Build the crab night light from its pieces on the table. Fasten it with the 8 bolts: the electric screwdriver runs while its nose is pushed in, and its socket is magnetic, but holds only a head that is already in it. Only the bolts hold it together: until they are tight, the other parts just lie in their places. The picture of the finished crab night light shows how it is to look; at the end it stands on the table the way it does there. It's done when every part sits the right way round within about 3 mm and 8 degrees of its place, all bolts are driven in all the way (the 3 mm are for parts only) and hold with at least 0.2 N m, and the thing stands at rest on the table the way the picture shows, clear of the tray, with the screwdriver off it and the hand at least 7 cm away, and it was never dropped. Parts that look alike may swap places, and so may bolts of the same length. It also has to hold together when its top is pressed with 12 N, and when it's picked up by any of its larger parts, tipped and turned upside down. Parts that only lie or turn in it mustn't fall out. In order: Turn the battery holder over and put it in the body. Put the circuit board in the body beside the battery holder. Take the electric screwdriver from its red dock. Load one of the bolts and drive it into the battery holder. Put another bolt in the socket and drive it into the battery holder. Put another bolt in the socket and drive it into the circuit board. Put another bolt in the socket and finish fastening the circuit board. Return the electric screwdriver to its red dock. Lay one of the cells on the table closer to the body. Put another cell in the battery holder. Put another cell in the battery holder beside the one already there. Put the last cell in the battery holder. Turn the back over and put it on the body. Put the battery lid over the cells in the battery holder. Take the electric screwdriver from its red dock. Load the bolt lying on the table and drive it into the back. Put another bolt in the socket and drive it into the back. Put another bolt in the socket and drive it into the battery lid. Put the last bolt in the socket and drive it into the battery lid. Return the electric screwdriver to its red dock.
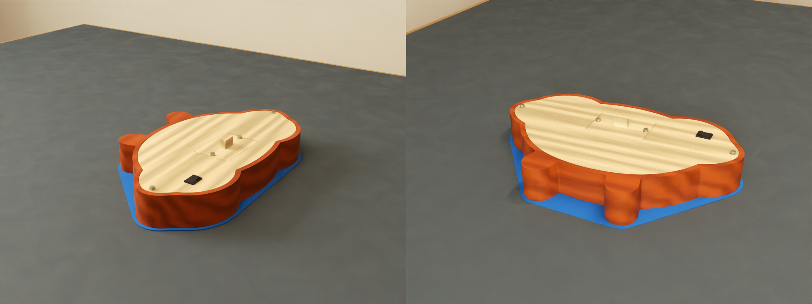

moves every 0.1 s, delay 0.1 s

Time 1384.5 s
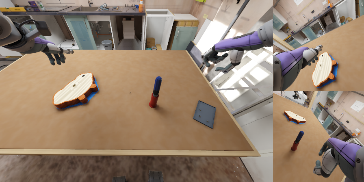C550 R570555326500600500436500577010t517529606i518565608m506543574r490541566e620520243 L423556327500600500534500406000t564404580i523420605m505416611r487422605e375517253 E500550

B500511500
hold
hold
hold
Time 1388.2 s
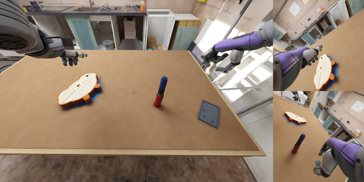C550 R572555326500600500436500576010t517529606i518565608m506543574r490541566e623520244 L437556324488599504523507403000t564404580i523420605m505416611r487422605e383513261 E500550

L544505489504513512500
L543504490503513512500
L542504490503513512500e543484537
Re500497499 L542504489503512512500
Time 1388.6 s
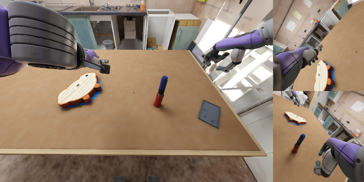C550 R572554326500600500436500576010t517529606i518565608m506543574r490541566e623520244 L458558319469594515499516401000t564404580i523420605m505416611r487422605e397506277 E500550

L543504488504512512500e552486530
L544504488503513512500e559479523
L545502488504513512500e563475518
L544505489504512512500e565476511
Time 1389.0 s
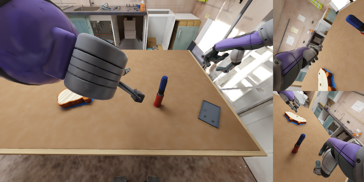C550 R572554326500600499436501577010t517529606i518565608m506543574r490541566e623519244 L476559314456586527478519404000t564404580i523420605m505416611r487422605e420499291 E500550

L543506490503513512500e564482506
L542505490503513512500
L541505489503512511500
L542506488503512512500e549512503
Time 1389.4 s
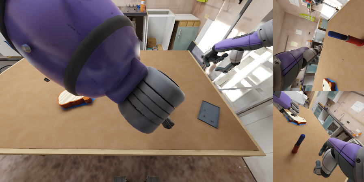C550 R576551325500600500436500577010t517529606i518565608m506543574r490541566e627516243 L496557311449576539459518411000t564404580i523420605m505416611r487422605e452489294 E500550

L543505488504513512500e544525505
L543506489504513512500e540531505
L541506490504513512500e537528502
L538510494503513511500e532526499
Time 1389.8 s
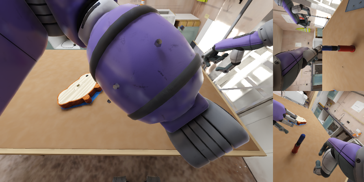C550 R572555326500600500436500576010t517529606i518565608m506543574r490541566e623520244 L513563306444562555438512422000t564404580i523420605m505416611r487422605e468501296 E500550

L537514500503513511500e526527498
L533519510504512511500e518531500
Re500500500 L531521518504512511500e510535502
L525521522503511509500e504532503
